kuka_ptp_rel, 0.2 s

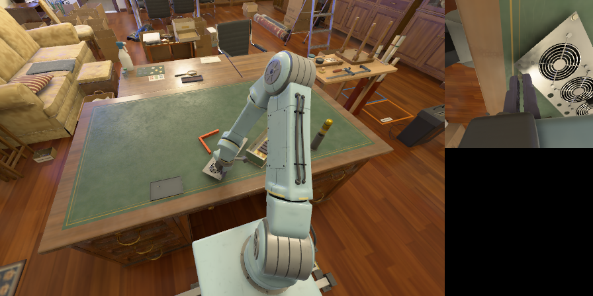R joints 25 48 30 130 -58 18 -58, 435 25 814, -5 16 -99, 98 21 -1, 6. Torso joints 539. Base. Camera 14 161 1523, 62 -20 -76, -30 -95 0

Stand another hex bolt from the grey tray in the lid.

PTP_REL {A1 -3.04, A2 0.23, A3 -2.31, A4 0.51, A5 -0.44, A6 -2.55, A7 3.07}
GRIP(0.1)
